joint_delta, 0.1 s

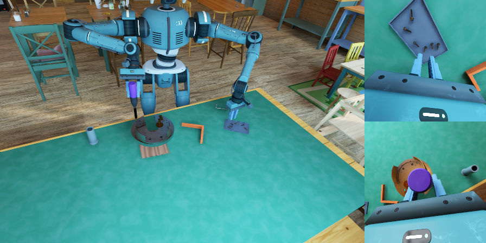R joints 106 54 -107 123 -119 73 -99, 495 -211 282, 57 -5 -82, -9 -100 0, 35. L joints 90 56 -124 91 -91 56 55, 454 352 58, 0 0 -100, 34 -94 0, 17. Torso joints 429. Base. Camera 1368 -167 876, -73 17 -66, 18 98 6

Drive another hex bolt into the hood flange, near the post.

R501500501501500501500466 L499500501499500499498500
